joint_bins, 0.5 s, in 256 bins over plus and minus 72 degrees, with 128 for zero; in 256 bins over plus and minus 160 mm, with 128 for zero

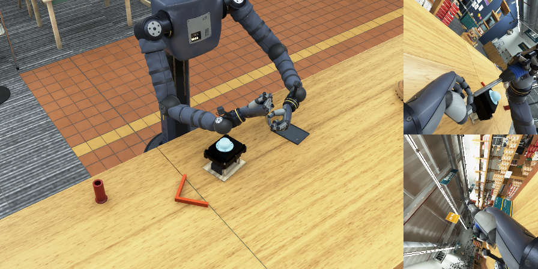R joints 30 7 -12 78 126 -51 16, 601 -35 345, -26 80 54, 96 26 8, 0, tips 66 95 79, 21 41 79, 6 32 69, -11 32 69, -28 44 76. L joints 39 25 -46 73 113 -43 21, 590 -7 143, -31 -94 -12, -93 28 22, 0, tips 17 -41 105, 19 -54 107, 7 -44 66, -10 -42 59, -22 -41 54. Torso joints 680. Base. Camera 1607 -1094 1415, -60 44 -67, 60 80 -1

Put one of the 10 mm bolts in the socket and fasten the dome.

128 128 128 128 128 128 128 0 128 128 128 128 128 128 128 128 128 128 128 128 128 128 128 139 119 128 102 138 98 119 0 128 128 128 128 128 128 128 128 128 128 128 128 128 128 128 128 128 128 128
